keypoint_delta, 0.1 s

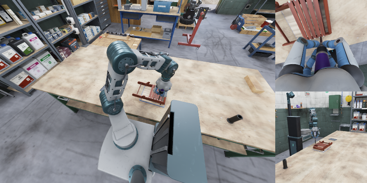R 184 590 417, 2 100 0, 21 -1 -98, 21, tips 0 -20 155, 19 0 156, 0 20 155, -19 0 154. Base. Head -75 54. Camera 773, 0 81 59, 100 0 0

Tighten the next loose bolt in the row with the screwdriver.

R492501502503500485497500515t500522487i462499471m501462472r535499475 B500500500
